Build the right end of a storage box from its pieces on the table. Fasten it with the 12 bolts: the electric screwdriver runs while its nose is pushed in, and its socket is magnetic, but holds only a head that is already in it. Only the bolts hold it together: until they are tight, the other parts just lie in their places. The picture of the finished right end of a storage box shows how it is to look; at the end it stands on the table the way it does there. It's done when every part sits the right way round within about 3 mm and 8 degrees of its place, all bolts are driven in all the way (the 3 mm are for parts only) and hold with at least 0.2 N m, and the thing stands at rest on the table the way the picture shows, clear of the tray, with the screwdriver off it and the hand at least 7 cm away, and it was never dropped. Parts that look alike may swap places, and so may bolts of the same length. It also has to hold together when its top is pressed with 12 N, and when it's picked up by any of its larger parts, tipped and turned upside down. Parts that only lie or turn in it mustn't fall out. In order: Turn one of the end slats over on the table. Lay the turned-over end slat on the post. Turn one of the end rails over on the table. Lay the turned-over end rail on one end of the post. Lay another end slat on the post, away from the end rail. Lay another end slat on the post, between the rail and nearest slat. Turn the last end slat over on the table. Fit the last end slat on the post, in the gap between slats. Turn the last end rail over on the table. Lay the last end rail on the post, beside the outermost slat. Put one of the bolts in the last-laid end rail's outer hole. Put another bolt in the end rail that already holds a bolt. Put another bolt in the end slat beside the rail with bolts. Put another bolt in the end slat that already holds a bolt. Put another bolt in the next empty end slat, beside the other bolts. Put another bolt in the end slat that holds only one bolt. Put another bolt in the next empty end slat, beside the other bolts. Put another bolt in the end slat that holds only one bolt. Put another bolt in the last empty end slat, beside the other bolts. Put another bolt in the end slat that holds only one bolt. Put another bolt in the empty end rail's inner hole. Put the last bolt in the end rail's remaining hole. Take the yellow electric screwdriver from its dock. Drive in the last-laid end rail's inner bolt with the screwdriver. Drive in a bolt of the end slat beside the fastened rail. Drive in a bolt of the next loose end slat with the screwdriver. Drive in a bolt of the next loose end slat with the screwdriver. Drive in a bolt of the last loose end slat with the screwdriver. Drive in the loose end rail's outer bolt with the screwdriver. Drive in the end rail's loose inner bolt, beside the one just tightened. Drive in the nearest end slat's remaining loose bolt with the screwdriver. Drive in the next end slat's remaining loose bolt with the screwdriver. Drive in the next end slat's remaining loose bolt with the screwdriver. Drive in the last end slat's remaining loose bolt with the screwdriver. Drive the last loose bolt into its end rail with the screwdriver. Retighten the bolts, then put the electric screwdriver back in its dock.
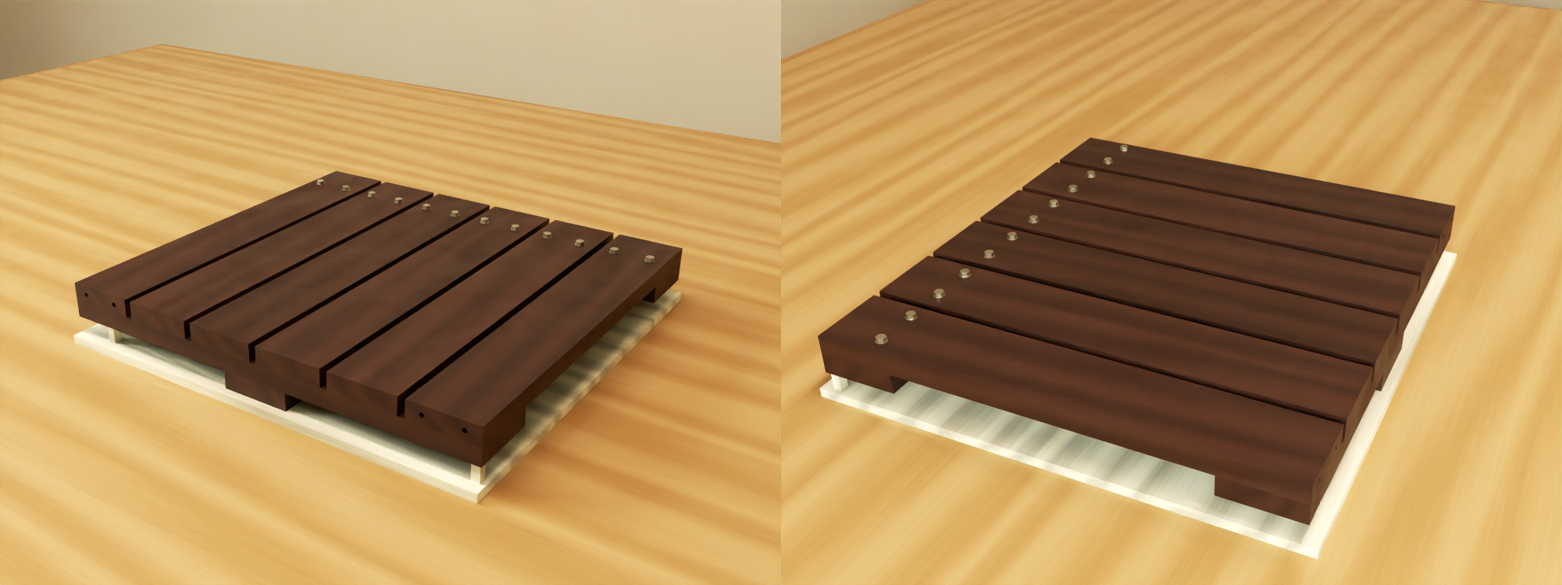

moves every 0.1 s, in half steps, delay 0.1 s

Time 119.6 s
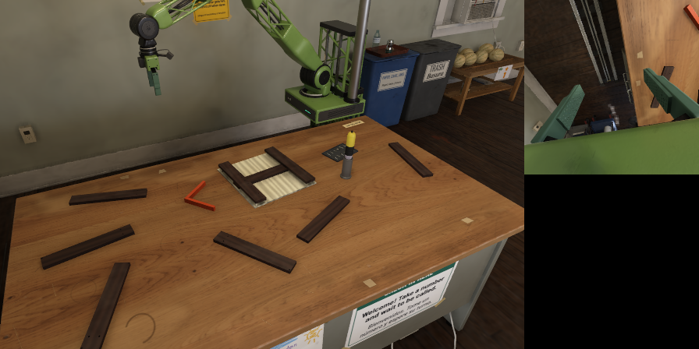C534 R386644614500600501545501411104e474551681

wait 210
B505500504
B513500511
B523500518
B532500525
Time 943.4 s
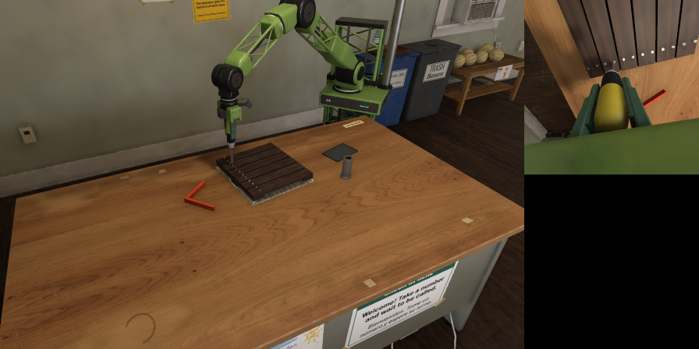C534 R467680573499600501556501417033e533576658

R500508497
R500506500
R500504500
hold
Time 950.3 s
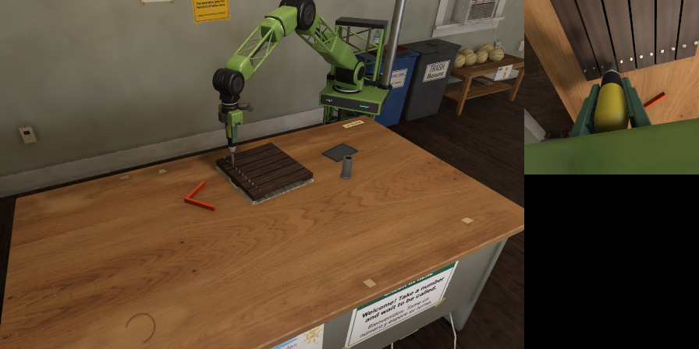C534 R467683572500600501556501417033e533578657

hold
hold
hold
R500494500
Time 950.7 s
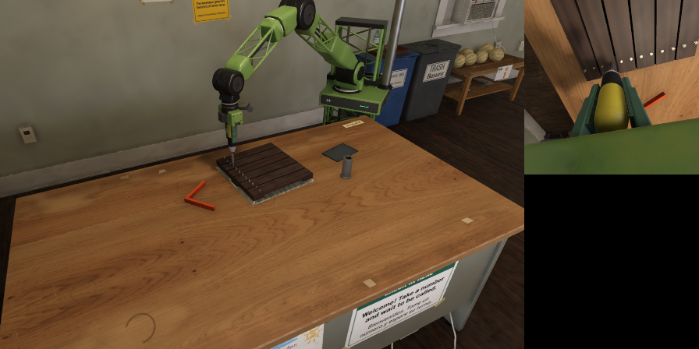C534 R467683572500600501556501417033e533577657

hold
hold
hold
hold
hold
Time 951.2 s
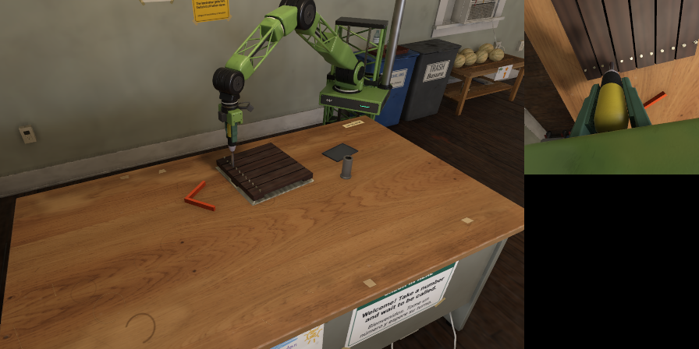C534 R467683572499600501556501417033e533577657

hold
hold
hold
hold
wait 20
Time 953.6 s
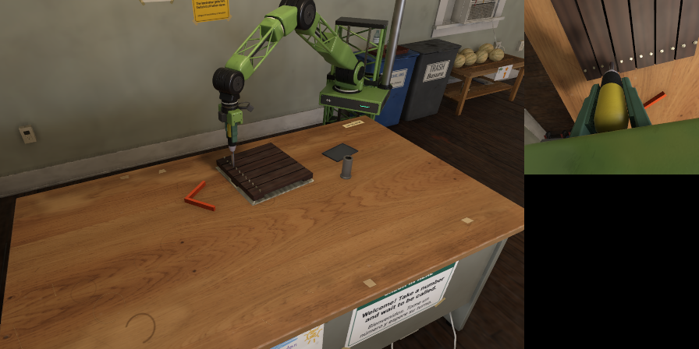C534 R467683572499600501556501417033e533577657

hold
hold
hold
hold
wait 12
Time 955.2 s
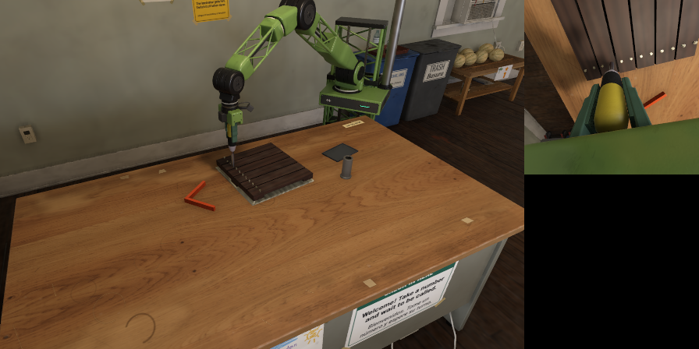C534 R467683572499600501556501417033e533577657

R502490499
R505474494
R517472478
R530486456
R535502449
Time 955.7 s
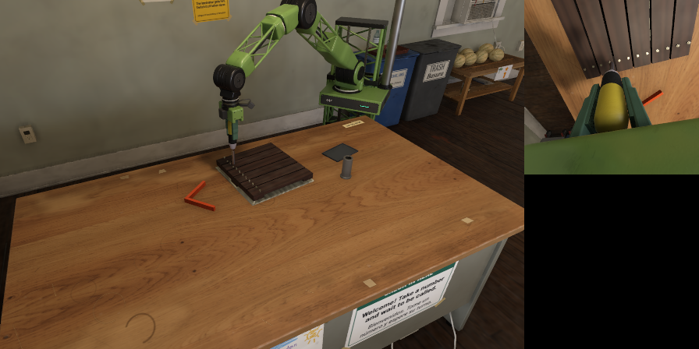C534 R469679570499600501556501417033e535577656

R527506459
R514506475
R506508491
R502508499
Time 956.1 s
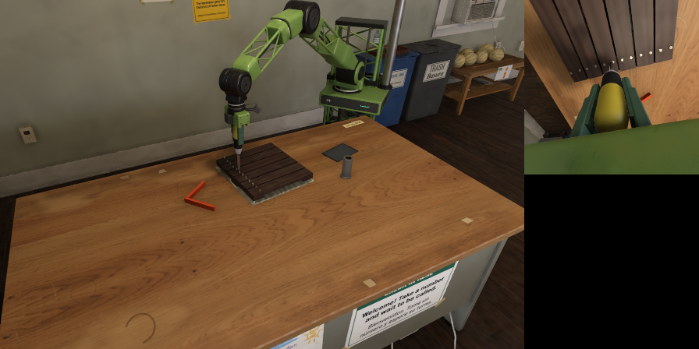C534 R475680561499600501556501417033e537581651

R500506500
R500506500
hold
hold
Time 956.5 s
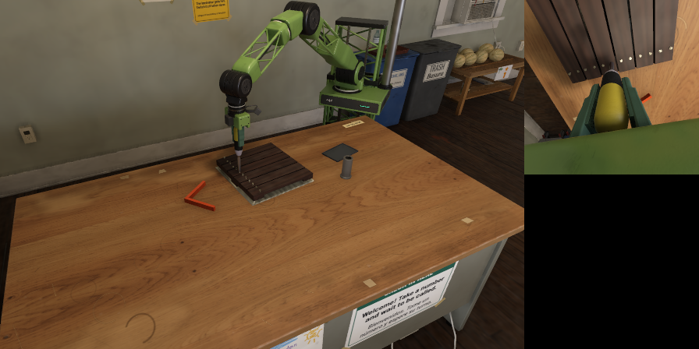C534 R475681561499600501556501417033e537581650

hold
hold
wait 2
R500506500
R500510500
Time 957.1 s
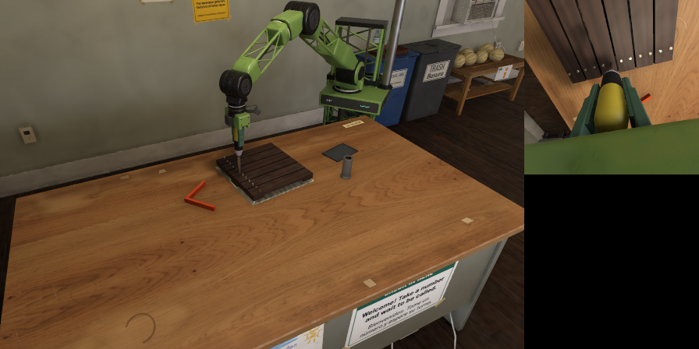C534 R475681561499600501556501417033e537581650

hold
R500510500
hold
R500510500
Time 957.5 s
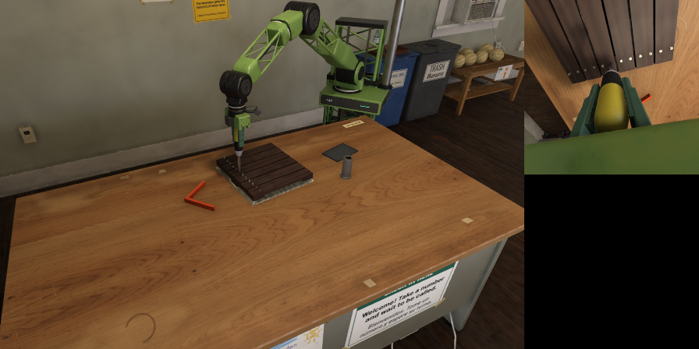C534 R475682561499600501556501417033e537581650

hold
R500508500
R500510500
hold
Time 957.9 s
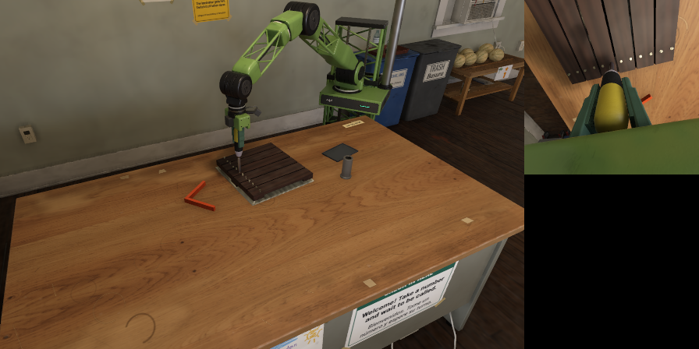C534 R475682561499600501556501417033e537582650

hold
hold
hold
R500508500
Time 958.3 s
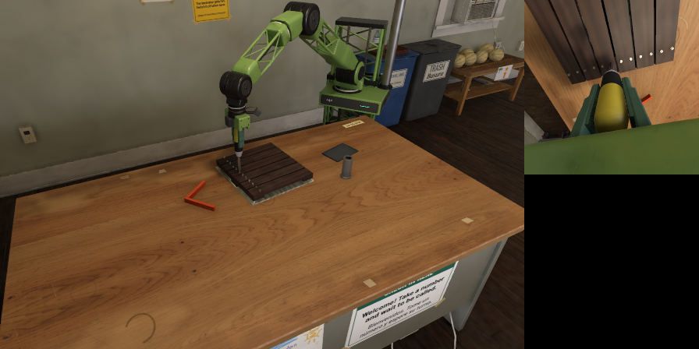C534 R475683561499600501556501417033e537582650

hold
hold
R500508500
R500510500
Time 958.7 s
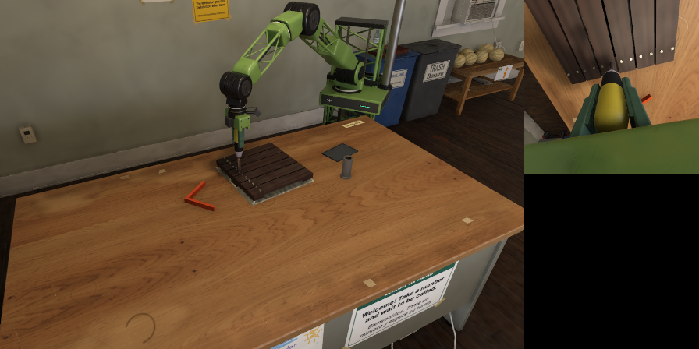C534 R475683561499600501556501417033e537582650

hold
R500510500
hold
hold
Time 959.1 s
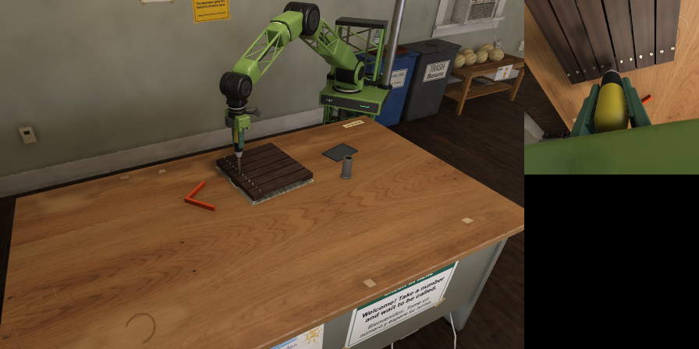C534 R475683561499600501556501417033e537582650

R500510500
hold
R500510500
hold
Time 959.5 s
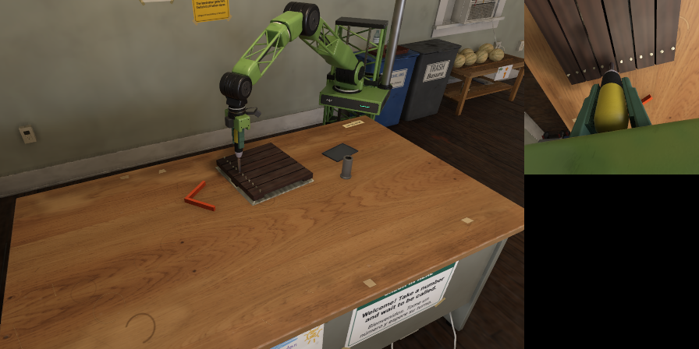C534 R475683561499600501556501417033e537582650

R500510500
hold
R500510500
hold
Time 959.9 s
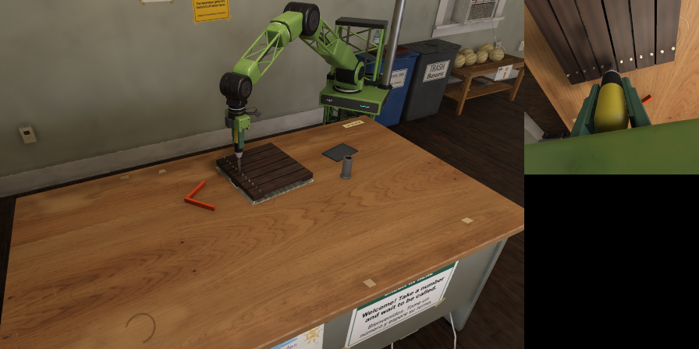C534 R475684561499600501556501417033e537582650

R500510500
R500512500
hold
hold
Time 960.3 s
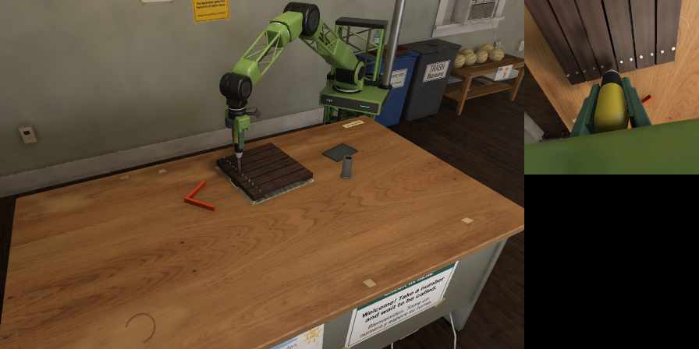C534 R475684561499600501556501417033e537582650

hold
hold
hold
R500510500
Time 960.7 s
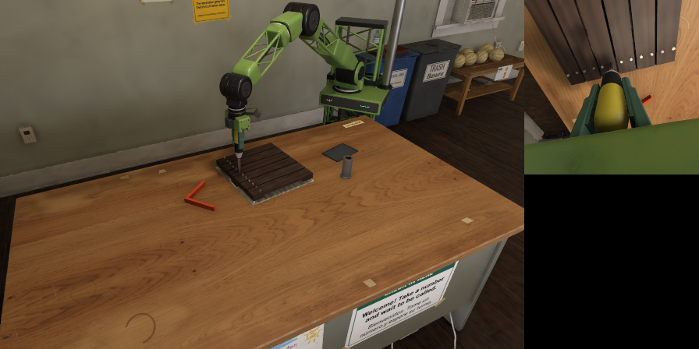C534 R475684561499600501556501417033e537582650

hold
R500510500
hold
R500512500
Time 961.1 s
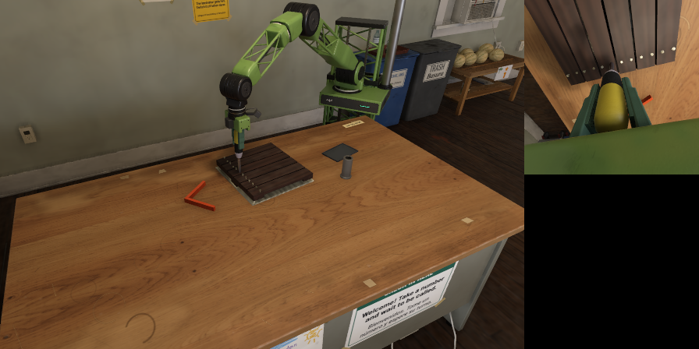C534 R475684561499600501556501417033e537582650

hold
R500510500
hold
R500510500
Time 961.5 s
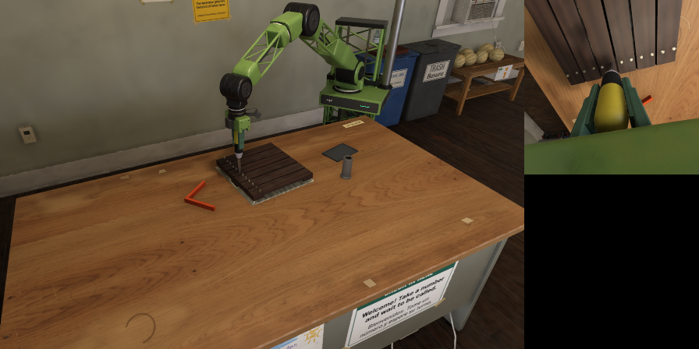C534 R475684561499600501556501417033e537582650

hold
R500510500
hold
hold
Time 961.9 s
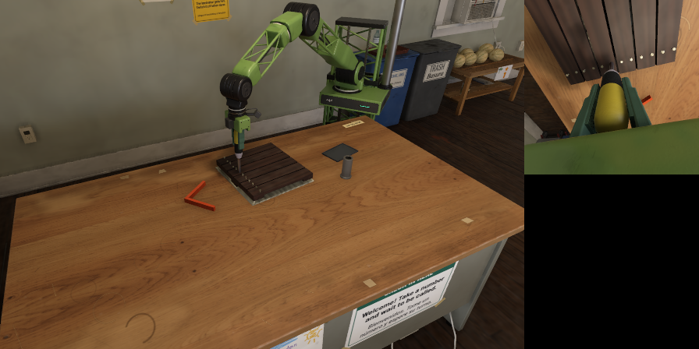C534 R475684561499600500556501417033e537582650

hold
R500512500
hold
hold
hold
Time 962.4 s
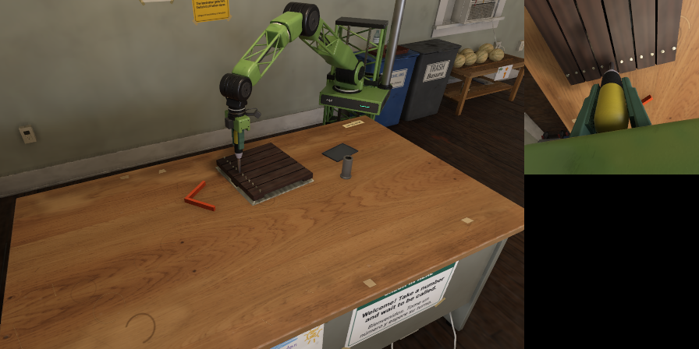C534 R475684561499600500556501417033e537582650

hold
hold
R502510499
R502504499
R502498499
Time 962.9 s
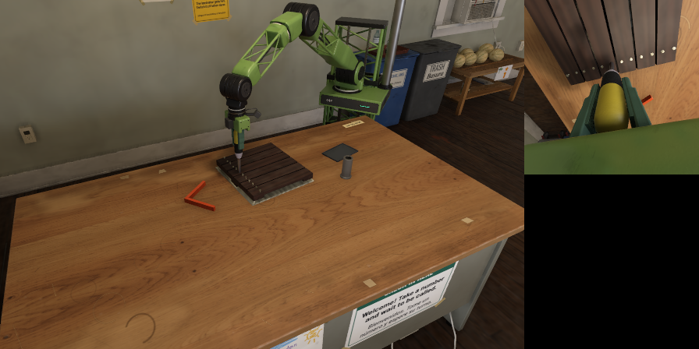C534 R475684561499600501556501417033e537582650

R500494500
R500494500
hold
hold
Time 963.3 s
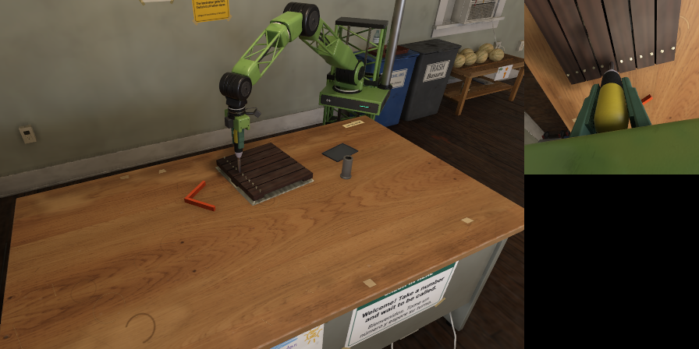C534 R475683561499600501556501417033e537582650

hold
hold
hold
hold
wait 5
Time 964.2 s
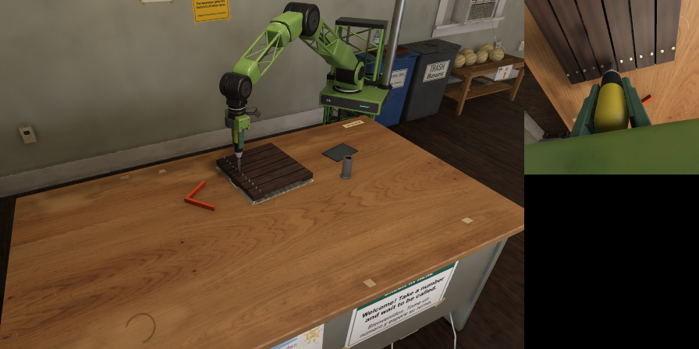C534 R475683561499600501556501417033e537582650

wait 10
R502488499
R503472498
R511466487
R525482465
